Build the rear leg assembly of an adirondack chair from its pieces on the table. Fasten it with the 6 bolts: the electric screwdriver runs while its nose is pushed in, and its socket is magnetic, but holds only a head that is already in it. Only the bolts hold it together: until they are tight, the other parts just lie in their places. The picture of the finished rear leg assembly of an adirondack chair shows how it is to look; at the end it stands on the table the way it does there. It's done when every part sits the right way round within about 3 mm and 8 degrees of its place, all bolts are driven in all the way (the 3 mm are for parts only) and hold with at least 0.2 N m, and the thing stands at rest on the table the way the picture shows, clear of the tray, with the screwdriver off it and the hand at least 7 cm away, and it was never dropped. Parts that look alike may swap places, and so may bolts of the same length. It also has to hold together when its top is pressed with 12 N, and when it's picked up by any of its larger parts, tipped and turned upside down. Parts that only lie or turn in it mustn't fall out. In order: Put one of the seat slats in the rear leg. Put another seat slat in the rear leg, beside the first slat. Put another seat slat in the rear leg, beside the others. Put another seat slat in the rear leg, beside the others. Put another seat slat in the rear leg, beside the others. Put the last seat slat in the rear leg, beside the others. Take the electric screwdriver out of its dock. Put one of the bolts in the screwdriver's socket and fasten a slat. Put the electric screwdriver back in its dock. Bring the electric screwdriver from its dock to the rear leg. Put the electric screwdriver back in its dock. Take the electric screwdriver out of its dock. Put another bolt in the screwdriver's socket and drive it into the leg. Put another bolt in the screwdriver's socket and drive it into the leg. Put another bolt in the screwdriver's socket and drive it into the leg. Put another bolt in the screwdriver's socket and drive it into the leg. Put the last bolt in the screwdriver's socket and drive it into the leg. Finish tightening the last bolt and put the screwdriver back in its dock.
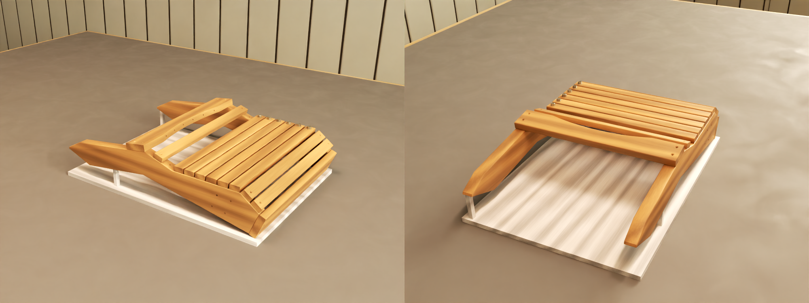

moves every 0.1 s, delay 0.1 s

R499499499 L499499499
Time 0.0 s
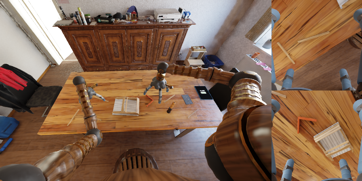C552 R549681388500600500401500485196t500390679i609500679m500609679r391500679e635588333 L395703375500600500599500515195t500610679i610500679m500390679r390500679e434667285

hold
hold
R499499498
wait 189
L500499500501502500500
L500498502501504500500
L500497503501505500500
L501496504502506500500e495498503
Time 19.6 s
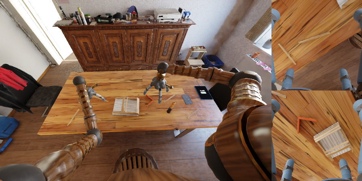C552 R549681388500600500401500485196t500390679i609500679m500609679r391500679e635588333 L395702376500600501599500512195t500610679i610500679m500390679r390500679e434667285

L502496505502507500500
L502495506502509500500
L502494507503511500500e493498503
L503494507503512500500
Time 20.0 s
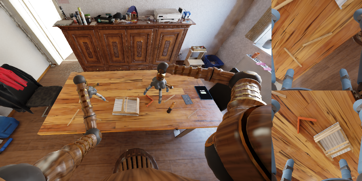C552 R549681388500600500401500485196t500390679i609500679m500609679r391500679e635588333 L396701379500600503600500501195t500610679i610500679m500390679r390500679e433667285

L503494507503513500500e492498503
L505493509503515501500
L504493509504516501500e490498503
L505493510504518501500e488498502
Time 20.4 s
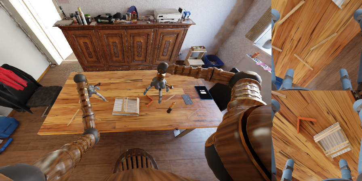C552 R549681388500600500401500485196t500390679i609500679m500609679r391500679e635588333 L398698383500600507598502480195t500610679i610500679m500390679r390500679e430666286

L506494509504519501500e488497502
L507494508503519501500e488497502
L508494508503520501500
L508495508504522501500e488497501
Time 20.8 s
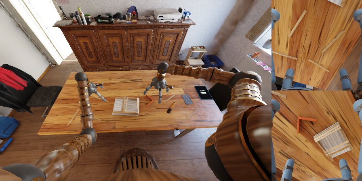C552 R549681388500600500401500485196t500390679i609500679m500609679r391500679e635588333 L401695388500599512588506453195t500610679i610500679m500390679r390500679e425666285

L510496507504523501500e485497499
L510498504503523502500e485498499
L511499503503524502500e486498499
L511500502503525501500e485498499
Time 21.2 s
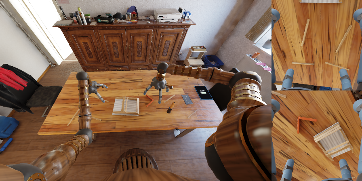C552 R549681388500600500401500485196t500390679i609500679m500609679r391500679e635588333 L406694391502599517566511426195t500610679i610500679m500390679r390500679e420665284

L512501500502526501500e485497498
L512502499502526502500e484497498
L512500500503525502500e483496498
L511497502504525501500e481494500
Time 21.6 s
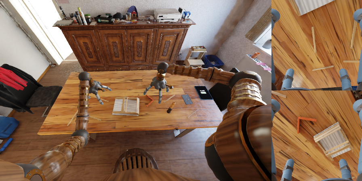C552 R549681388500600500401500485196t500390679i609500679m500609679r391500679e635588333 L411695392506598518531516406195t500610679i610500679m500390679r390500679e413665283

L509491504504524501500e477491503
L505484507505522502500e471487506
L501476510506520502500e466482508
L497471510506517502500e463478510
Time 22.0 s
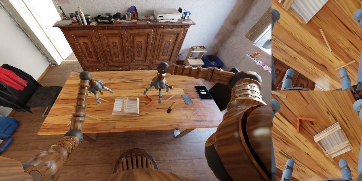C552 R549681388500600500401500485196t500390679i609500679m500609679r391500679e635588333 L416690396509597523491523403195t500610679i610500679m500390679r390500679e400659283

L493470509506514502500e463476510
L491471507505511502500e464475509
L490473504504509502500e464474508
L489476501503509502500e465473506
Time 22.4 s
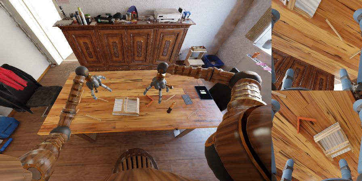C552 R549681388500600500401500485196t500390679i609500679m500609679r391500679e635588333 L414679399510596528471529409195t500610679i610500679m500390679r390500679e388652285

L488479498502508503500e467472504
L488481496501507503500e468471503
L487485493500507502500e469471501
L486489490499507502500e470471499
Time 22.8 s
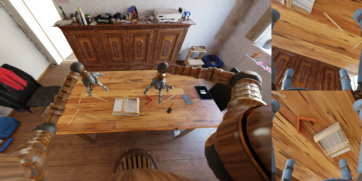C552 R549681388500600500401500485196t500390679i609500679m500609679r391500679e635588333 L409670399509595529459530414195t500610679i610500679m500390679r390500679e373641286

L485491487498506503500e472471497
L484494485497506503500e474471496
L484496483496505502500e475471495
L483498481496504502500e477472494
